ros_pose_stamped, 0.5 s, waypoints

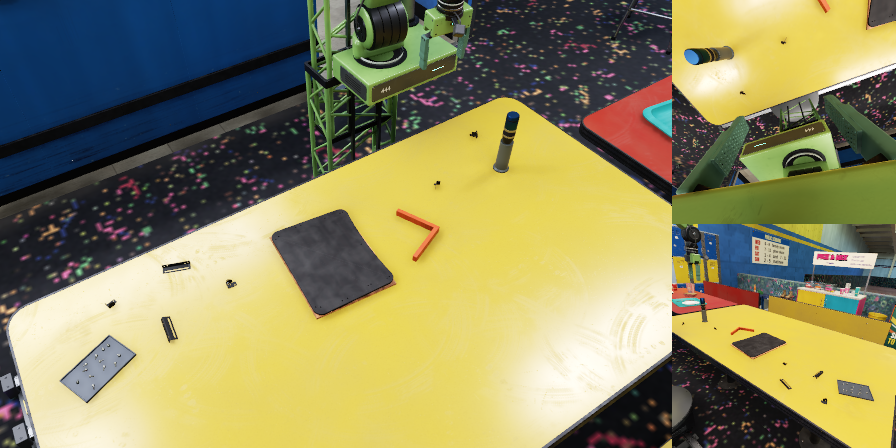R 396 -46 1140, -5 1 -100, -12 -99 0, 104. Base. Camera 1399 -986 1971, -58 35 -73, 54 84 -3
pose: {position: {x: 0.3957, y: -0.0457, z: 1.1403}, orientation: {x: -0.998, y: 0.062, z: 0.024, w: 0.002}}
gripper: {position: 0.1040}
base: {forward: 0.0000, left: 0.0000, turn_left: 0.000}

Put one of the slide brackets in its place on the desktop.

pose: {position: {x: 0.3915, y: -0.0450, z: 1.1023}, orientation: {x: -0.998, y: 0.062, z: 0.004, w: 0.000}}
